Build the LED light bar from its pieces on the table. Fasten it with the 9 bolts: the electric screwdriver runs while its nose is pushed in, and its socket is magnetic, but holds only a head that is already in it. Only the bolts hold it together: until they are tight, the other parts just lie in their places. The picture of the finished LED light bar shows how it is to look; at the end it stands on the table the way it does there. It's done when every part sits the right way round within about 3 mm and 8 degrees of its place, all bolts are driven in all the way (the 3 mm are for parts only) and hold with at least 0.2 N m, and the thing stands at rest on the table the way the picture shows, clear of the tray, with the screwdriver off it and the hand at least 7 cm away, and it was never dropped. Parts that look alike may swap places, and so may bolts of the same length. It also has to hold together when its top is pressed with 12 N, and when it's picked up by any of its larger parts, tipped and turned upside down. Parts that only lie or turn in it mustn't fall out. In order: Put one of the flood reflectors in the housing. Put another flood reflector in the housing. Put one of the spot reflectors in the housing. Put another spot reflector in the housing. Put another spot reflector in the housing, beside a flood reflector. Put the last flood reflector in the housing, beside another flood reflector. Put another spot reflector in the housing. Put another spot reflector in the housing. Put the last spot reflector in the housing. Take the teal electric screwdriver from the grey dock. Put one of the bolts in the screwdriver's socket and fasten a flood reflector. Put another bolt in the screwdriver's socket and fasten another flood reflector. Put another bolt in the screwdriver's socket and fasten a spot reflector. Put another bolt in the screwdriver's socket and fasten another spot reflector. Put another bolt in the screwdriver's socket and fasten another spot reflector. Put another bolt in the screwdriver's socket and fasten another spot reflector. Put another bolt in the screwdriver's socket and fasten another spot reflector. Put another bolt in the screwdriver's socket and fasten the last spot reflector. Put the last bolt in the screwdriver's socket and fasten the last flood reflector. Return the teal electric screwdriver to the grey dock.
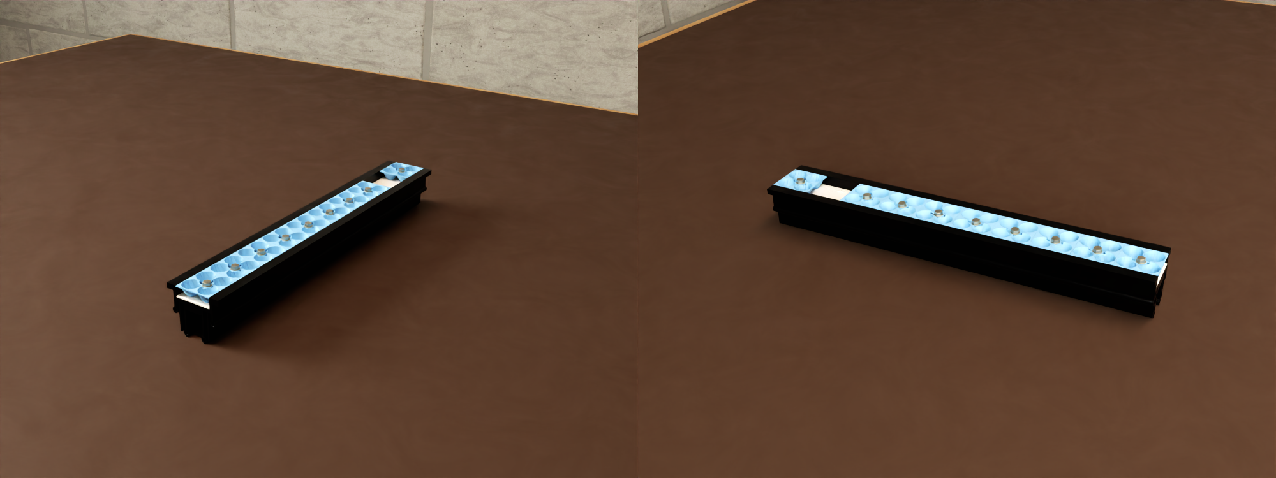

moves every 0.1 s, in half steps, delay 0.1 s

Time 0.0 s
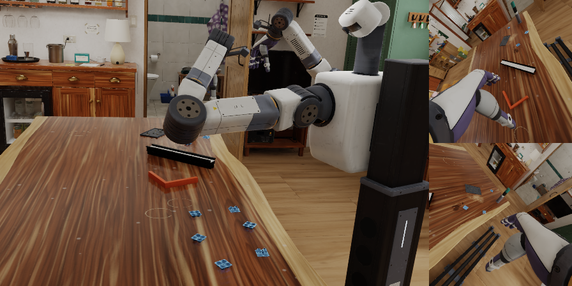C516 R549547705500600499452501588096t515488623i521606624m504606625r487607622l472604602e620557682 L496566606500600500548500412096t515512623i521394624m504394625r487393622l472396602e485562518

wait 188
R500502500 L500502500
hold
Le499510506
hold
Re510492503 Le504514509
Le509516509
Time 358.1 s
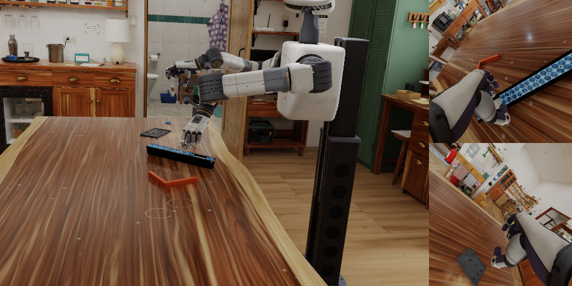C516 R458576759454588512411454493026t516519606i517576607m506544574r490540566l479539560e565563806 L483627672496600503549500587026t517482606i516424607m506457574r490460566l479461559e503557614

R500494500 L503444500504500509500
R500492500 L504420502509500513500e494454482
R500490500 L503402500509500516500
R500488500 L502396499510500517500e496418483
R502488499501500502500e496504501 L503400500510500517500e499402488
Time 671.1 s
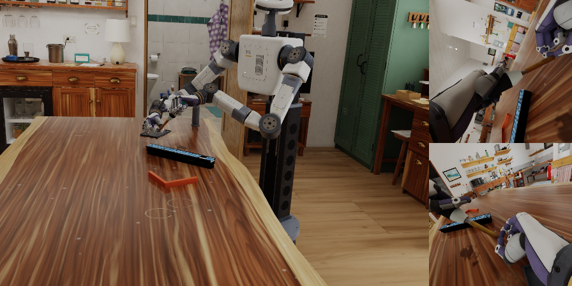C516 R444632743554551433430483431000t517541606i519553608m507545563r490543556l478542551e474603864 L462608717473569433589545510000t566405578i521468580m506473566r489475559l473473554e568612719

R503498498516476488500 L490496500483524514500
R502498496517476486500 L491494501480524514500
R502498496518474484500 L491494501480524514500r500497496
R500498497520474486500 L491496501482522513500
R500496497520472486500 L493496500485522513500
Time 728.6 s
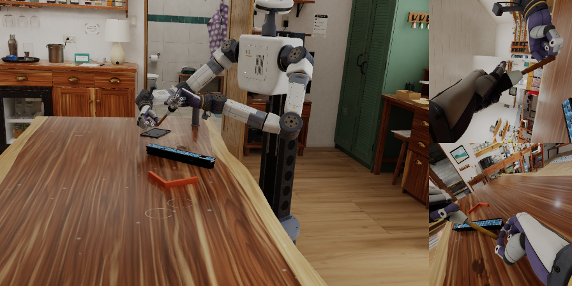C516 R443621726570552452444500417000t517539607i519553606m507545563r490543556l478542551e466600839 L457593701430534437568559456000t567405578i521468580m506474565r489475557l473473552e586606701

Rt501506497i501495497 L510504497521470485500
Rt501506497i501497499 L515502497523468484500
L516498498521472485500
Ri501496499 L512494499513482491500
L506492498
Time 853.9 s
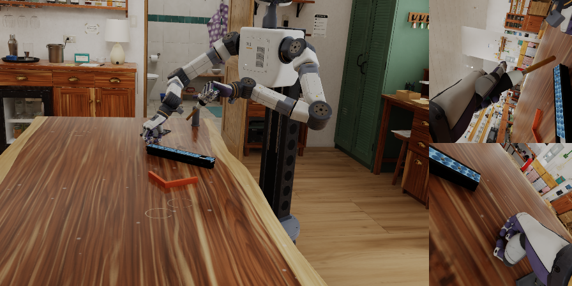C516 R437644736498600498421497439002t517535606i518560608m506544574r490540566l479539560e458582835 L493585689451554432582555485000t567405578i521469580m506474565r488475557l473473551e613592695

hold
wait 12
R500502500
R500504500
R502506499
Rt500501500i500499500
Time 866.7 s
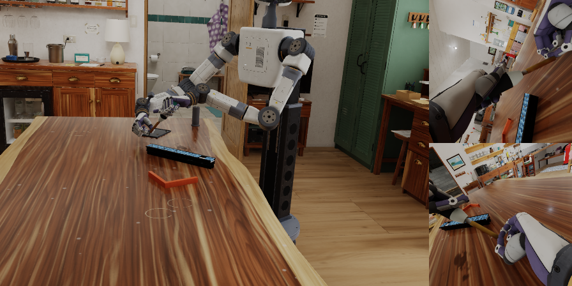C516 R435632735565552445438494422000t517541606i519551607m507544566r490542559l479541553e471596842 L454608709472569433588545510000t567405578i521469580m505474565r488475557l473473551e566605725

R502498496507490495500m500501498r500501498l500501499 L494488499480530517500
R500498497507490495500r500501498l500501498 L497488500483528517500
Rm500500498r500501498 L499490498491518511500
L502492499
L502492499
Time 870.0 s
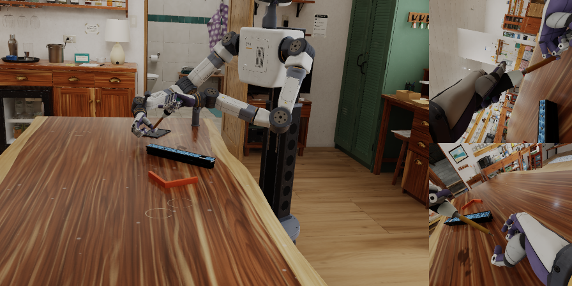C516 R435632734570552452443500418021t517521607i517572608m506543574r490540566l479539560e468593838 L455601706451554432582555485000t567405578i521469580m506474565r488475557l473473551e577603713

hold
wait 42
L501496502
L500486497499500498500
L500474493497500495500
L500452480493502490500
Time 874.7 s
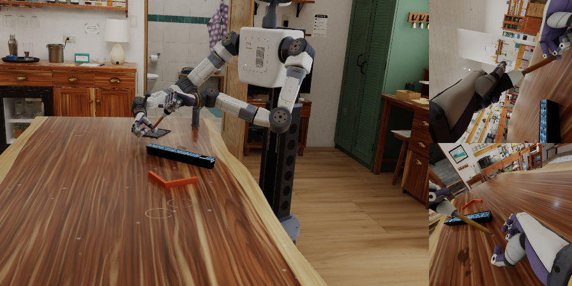C516 R435632734570552452443500418021t517521607i517572608m506543574r490540566l479539560e468593838 L455598705452554431583554484000t567405578i521469580m506474565r488475557l473473551e576602712

R500498500 L503436466488504484500
R505486494501502502500 L504438443481506474500
R508472484501504502500 L503456429473510465500e487420413
R519456464503506505500 L503478412464512457500
R528446443505510507500 L505496400462512453500
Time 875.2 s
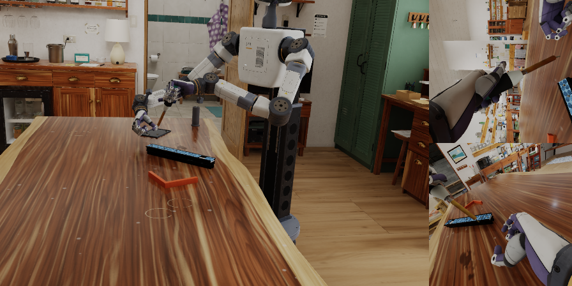C516 R436628732569553451442500419021t516521607i517572608m506543574r490540566l479539560e468593839 L455586692459550424591531472000t567405578i521469580m506474565r488475557l473473551e573591698

R539456423507516507500 L507514407464512457500
R546478413509518509500 L509528423470510465500
R550492405510520510500 L507532448480508475500
R551502407510520510500 L504526470487504485500
R551506410510520510500 L502514489
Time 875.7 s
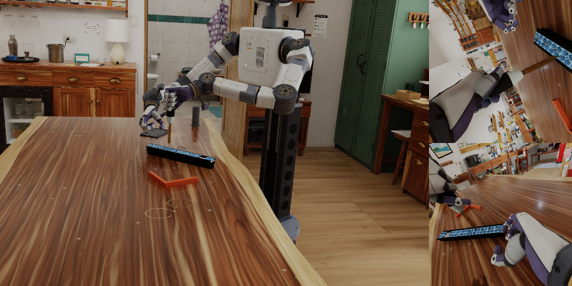C516 R447621711557562446431501428022t516521607i517572608m506543574r490540566l479539560e466591833 L457591672467540415592492461000t567405578i521469580m506474565r488475557l473473551e574575685

R547512415509518509500
R538520429506516508500
R528530443506514508500
R517530461
R511522475504506502500
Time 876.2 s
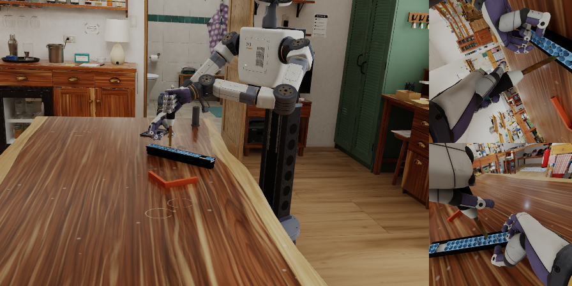C516 R456627692545569444422500438022t516521607i517572608m506543574r490540566l479539560e473594816 L457593671467539414591490461000t567405578i521469580m506474565r488475557l473473551e575575685

R505514489
hold
hold
hold
hold
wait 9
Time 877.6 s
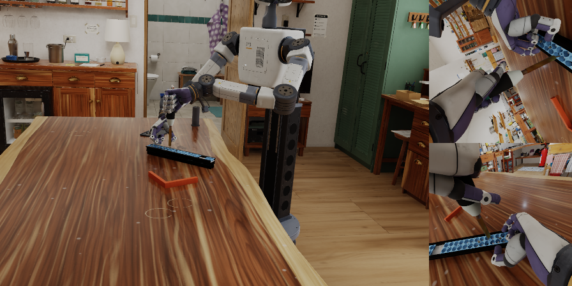C516 R457629690543570444421501439022t516521607i517572608m506543574r490540566l479539560e476595813 L457593671467539414591490461000t567405578i521469580m506474565r488475557l473473551e575575685

hold
hold
hold
hold
hold
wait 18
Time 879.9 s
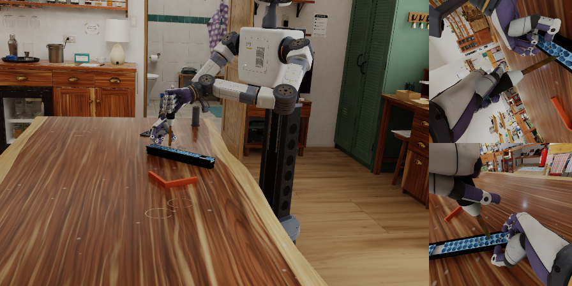C516 R457629690543570444421501439022t516521607i517572608m506543574r490540566l479539560e476595813 L457593671467539414591490461000t567405578i521469580m506474565r488475557l473473551e575575685

hold
hold
hold
hold
hold
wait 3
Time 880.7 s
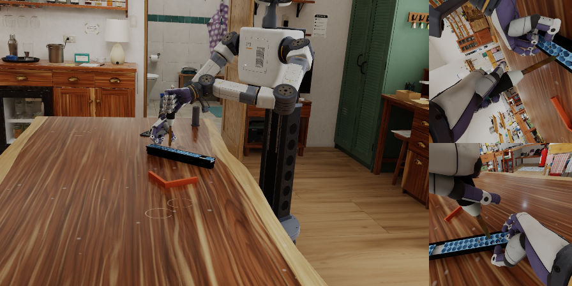C516 R457629690543570444421501439022t516521607i517572608m506543574r490540566l479539560e476595813 L457593671467539414591490461000t567405578i521469580m506474565r488475557l473473551e575575685

hold
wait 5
L501502502
L503504500
L503506500
L503506500
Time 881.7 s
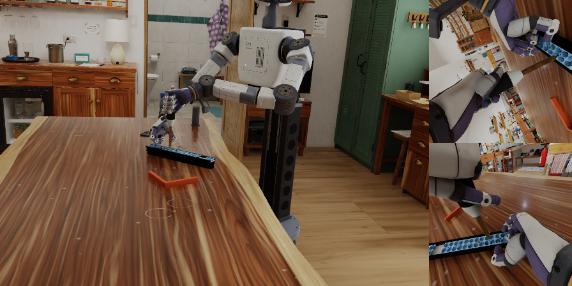C516 R457629690543570444421501439022t516521607i517572608m506543574r490540566l479539560e476595813 L458593671467539414591490461000t567405578i521469580m506474565r488475557l473473551e575575685

L501506502
L501506502
hold
L501504502
hold
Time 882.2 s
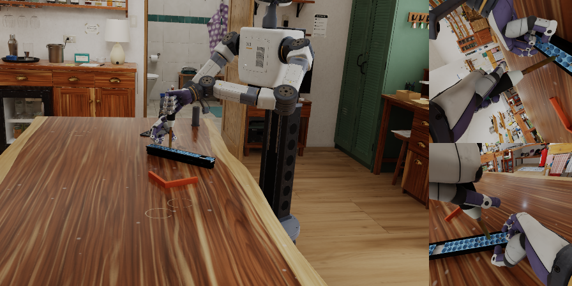C516 R457629690543570444421501439022t516521607i517572608m506543574r490540566l479539560e476595813 L458594671467539414591491461000t566405578i521469580m506474565r488475557l473473551e575576685

L502502499
hold
L499502498
L497500500
L497500502
hold
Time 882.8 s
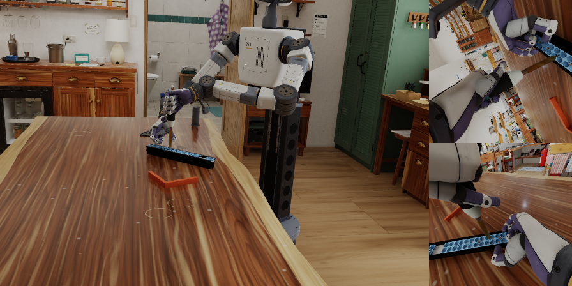C516 R457629690543570444421501439022t516521607i517572608m506543574r490540566l479539560e476595813 L458594671467539414591490461000t566405578i521469580m506474565r488475557l473473551e575576685

L501500504
L502500503
L504500499
hold
L502498496
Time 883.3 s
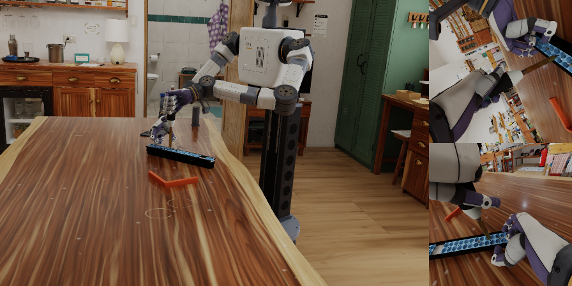C516 R457629690543570444421501439022t516521607i517572608m506543574r490540566l479539560e476595813 L458594672467539414591490461000t566404578i521469580m506474565r488475557l473473551e575576685

L498498497
L495500496
L494498502
L499498506
L502498506
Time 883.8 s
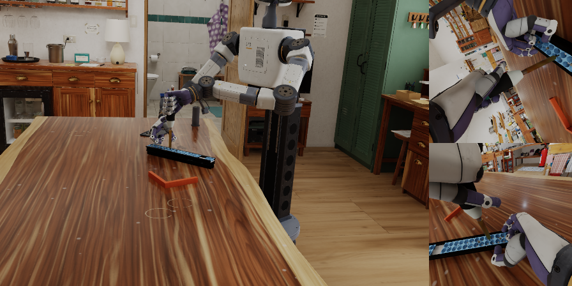C516 R457629690543571444421501439022t516521607i517572608m506543574r490540566l479539560e476595813 L457594671467539414591490461000t566405578i521469580m506474565r488475557l473473551e575576685

L503500505
L503502500
L502502499
L500500497
hold
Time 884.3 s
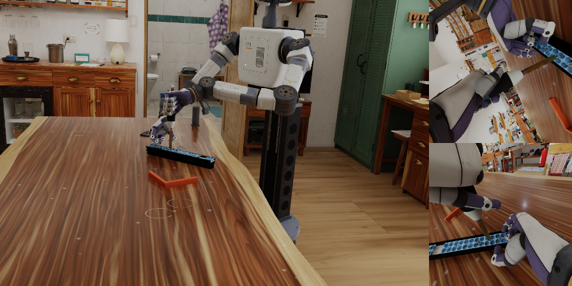C516 R457629690543570444421501439022t516521607i517572608m506543574r490540566l479539560e476595813 L458595671467539414591490461000t566404578i521469580m506474565r488475557l473473551e575576686

hold
hold
hold
Le500556542
hold
L501504502
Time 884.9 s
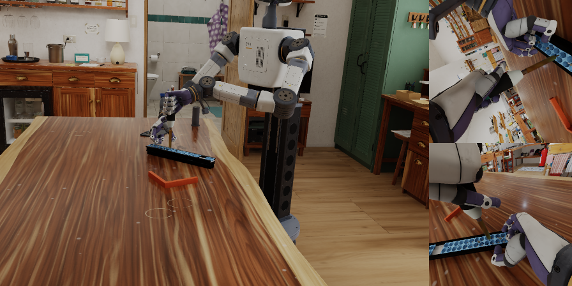C516 R457629690543571444421501439022t516521607i517572608m506543574r490540566l479539560e476595813 L458595671467539414591491460000t566405578i521469580m506474565r488475557l473473551e575580688

L500498500
L501504502
L501504502
hold
L501502502
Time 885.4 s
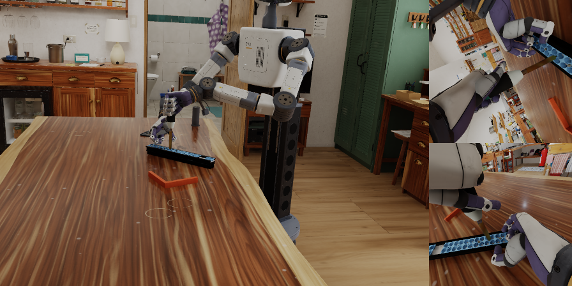C516 R457629690543571444421501439022t516521607i517572608m506543574r490540566l479539560e476595812 L458596671467539414591490461000t566404578i521469580m506474565r488475557l473473551e575584691

L501502502
L501504502
hold
L502504499
L500502497
L498502497
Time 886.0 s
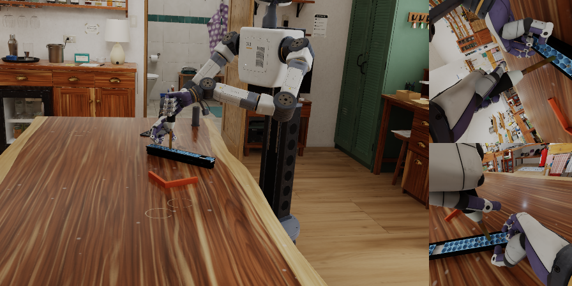C516 R457629690543570444421501439022t516521607i517572608m506543574r490540566l479539560e476595812 L458596671467539414591491461000t566404578i521469580m506474565r488475557l473473551e576584691

L496500498
L497500502
L498500504
L501500504
L504500502
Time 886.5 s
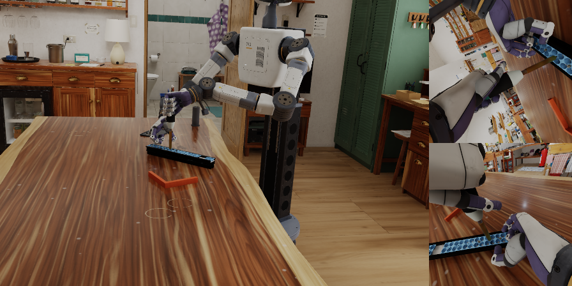C516 R457629690543570444421501439022t516521607i517572608m506543574r490540566l479539560e476595812 L458596672467539414591490460000t566405578i521469580m506474565r488475557l473473551e575584691

L504498499500500500500
L502498496
L499500496
L498500497
L494498499
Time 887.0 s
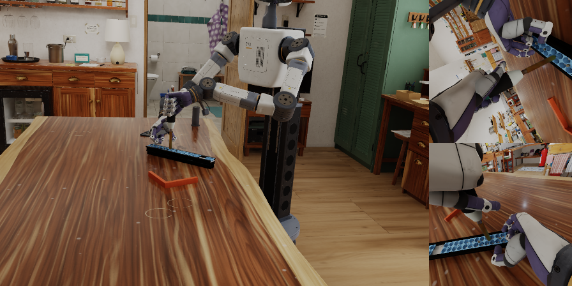C516 R457629690543570444421501439022t516521607i517572608m506543574r490540566l479539560e476595813 L458596671467539414591490460000t566404578i521468580m506474565r488475557l473473551e576584691

L495498503
L497498507
L503500508
L505500504
L504502499
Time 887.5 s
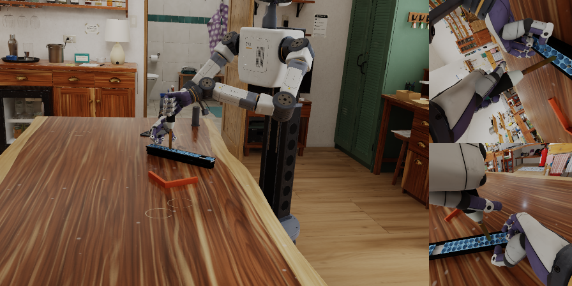C516 R457629690543570444421501439022t516521607i517572608m506543574r490540566l479539560e476595812 L458596672467539414591490460000t566404578i521468580m506474565r488475557l473473551e575584691

L500502497
hold
hold
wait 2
Le498534528
Re494496502
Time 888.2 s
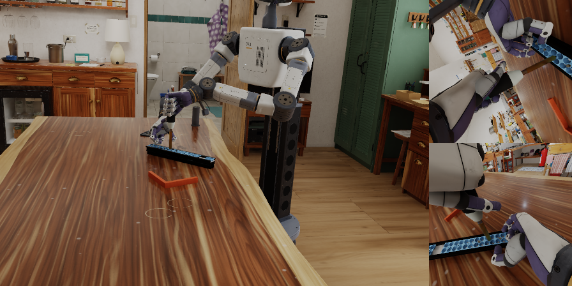C516 R457629690543571444421501439022t516521607i517572608m506543574r490540566l479539560e476595812 L458596671467539414591490460000t566404578i521468580m506474565r488475557l473473551e575584691

hold
hold
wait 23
L500500500
L500498503
L501498502
